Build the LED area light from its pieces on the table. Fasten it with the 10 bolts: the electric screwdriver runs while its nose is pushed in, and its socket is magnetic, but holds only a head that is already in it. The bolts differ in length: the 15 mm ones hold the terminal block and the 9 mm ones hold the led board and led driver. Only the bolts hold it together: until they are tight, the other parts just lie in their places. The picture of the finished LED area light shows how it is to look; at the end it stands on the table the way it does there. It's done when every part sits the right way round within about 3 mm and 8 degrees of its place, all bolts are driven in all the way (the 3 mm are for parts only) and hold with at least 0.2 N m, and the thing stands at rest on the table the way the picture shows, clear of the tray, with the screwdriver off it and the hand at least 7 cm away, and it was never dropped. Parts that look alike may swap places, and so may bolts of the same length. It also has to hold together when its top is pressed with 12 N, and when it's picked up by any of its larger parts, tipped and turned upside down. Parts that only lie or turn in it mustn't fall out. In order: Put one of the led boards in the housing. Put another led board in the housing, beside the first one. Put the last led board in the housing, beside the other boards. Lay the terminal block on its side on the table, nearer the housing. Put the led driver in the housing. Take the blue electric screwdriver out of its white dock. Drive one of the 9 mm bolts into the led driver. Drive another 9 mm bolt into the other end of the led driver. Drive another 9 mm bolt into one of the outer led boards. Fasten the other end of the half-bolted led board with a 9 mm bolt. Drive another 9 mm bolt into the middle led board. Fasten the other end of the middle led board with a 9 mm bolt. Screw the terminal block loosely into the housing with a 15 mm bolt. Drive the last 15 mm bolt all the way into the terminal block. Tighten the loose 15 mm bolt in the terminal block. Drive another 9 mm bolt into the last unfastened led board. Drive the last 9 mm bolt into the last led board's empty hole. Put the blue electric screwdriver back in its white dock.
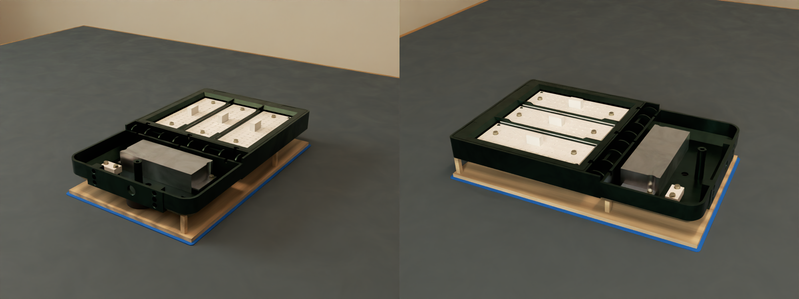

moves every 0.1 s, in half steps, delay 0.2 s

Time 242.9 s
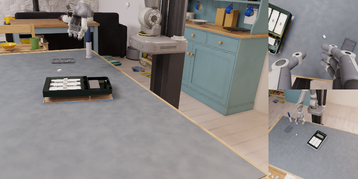C522 R420565618475595481445502583048t500464676i530534678m500534677r470534678e515444645

R482482593495496510500
R488482598495496510500
R492484598495496510500
R502486596494496508500
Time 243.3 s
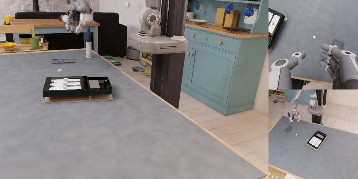C522 R414560638468592476442501581048t500463676i530534678m500535677r470534678e517443648

R514486594494496508500
R523484596495496510500
R532482597493498511500
R539480595493498511500
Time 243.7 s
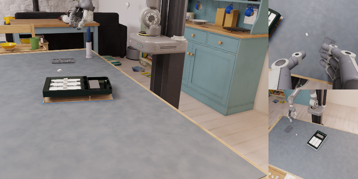C522 R415557659463588470439501579048t500463676i530534678m500535677r470534678e518443650

R548482588491496513500
R556484581490494514500
R564492574490494514500
R572506564486496517500
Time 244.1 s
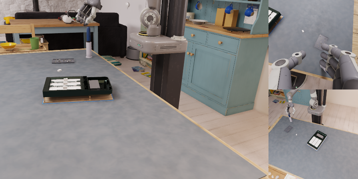C522 R424553680455582463437501578048t500463676i530534678m500535677r470534678e521443652

R578522550482494518500
R574536532479494521500
R565542520478494523500
R547538523480494523500
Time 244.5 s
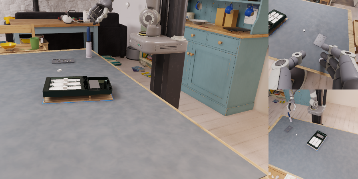C522 R440555693447570452434501575048t500463676i530534678m500535677r470534678e513444657

R526534536481494520500
R513534542481496518500
R508534546481496520500
R502532560480496523500
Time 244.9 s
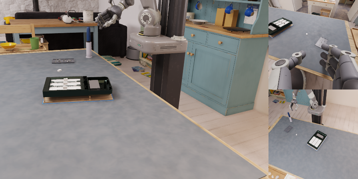C522 R448563699438552441431500573048t500463676i530534678m500535677r470534678e492453673

R496532575477496522500
R494536583474498525500
R496538585473498527500
R496538583475498527500
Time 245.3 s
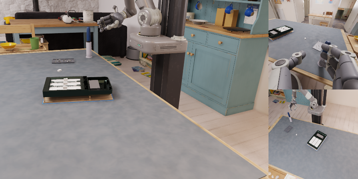C522 R447570713433530433429500571048t500463676i530534678m500535677r470534678e485470701

R489538572475500527500
R473534535481500520500
R460528491490500509500
R454520466497502503500
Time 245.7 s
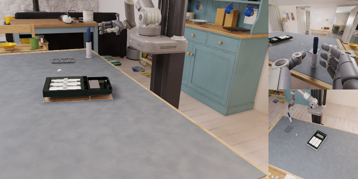C522 R445578730431502428428500569048t500463676i530534678m500535677r470534678e492492724

R462516464
R478510477
hold
hold
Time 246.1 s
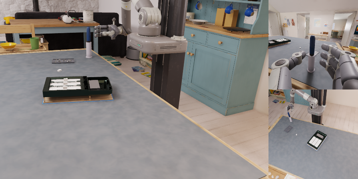C522 R436582724430498428428500570048t500463676i530534678m500535677r470534678e486494723

hold
R499500498
hold
hold
